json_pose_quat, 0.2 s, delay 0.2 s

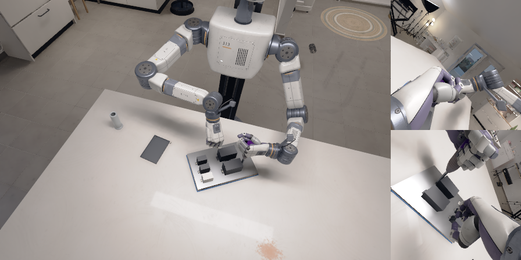R 499 9 889, -4 -24 -97, 74 64 -19, 4, tips 18 33 107, 18 61 108, 6 43 74, -10 40 66, -21 39 59. L 495 112 994, -49 -87 1, -86 48 -15, 0, tips 36 -65 102, 20 -37 70, 5 -35 70, -9 -29 68, -21 -28 67. Base. Camera 1045 81 1784, -54 -16 -83, -30 95 2
{"right": {"position": [0.499, 0.009, 0.889], "rotation": [0.030, 0.405, 0.906, -0.117], "gripper": 0.004, "thumb": [0.018, 0.033, 0.107], "index": [0.018, 0.061, 0.108], "middle": [0.006, 0.043, 0.074], "ring": [-0.010, 0.040, 0.066], "little": [-0.021, 0.039, 0.059]}, "left": {"position": [0.495, 0.112, 0.994], "rotation": [0.583, 0.310, -0.632, 0.405], "gripper": 0.000, "thumb": [0.036, -0.065, 0.102], "index": [0.020, -0.037, 0.070], "middle": [0.005, -0.035, 0.070], "ring": [-0.009, -0.029, 0.068], "little": [-0.021, -0.028, 0.067]}, "base": [0.000, 0.000, 0.000]}

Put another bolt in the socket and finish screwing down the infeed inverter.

{"right": {"index": [0.018, 0.060, 0.108], "ring": [-0.010, 0.040, 0.065]}, "left": {"position": [0.494, 0.110, 0.993], "rotation": [0.581, 0.312, -0.634, 0.404], "thumb": [0.034, -0.069, 0.099], "index": [0.021, -0.044, 0.057], "middle": [0.005, -0.043, 0.057], "ring": [-0.011, -0.042, 0.050], "little": [-0.023, -0.040, 0.046]}}
